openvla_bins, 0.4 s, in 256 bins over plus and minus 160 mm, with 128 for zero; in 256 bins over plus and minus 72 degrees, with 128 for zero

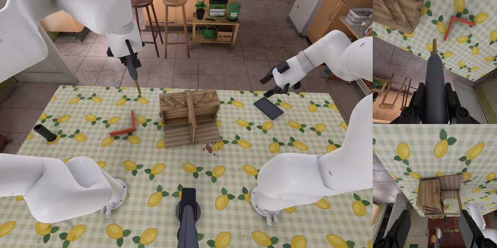R 353 -163 759, -57 44 69, -3 83 -55, 75. L -215 -247 640, -17 28 95, -87 41 -27, 32. Camera 796, 0 -55 -83

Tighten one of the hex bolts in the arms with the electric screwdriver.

128 128 128 128 128 128 214 185 119 140 128 151 162 3
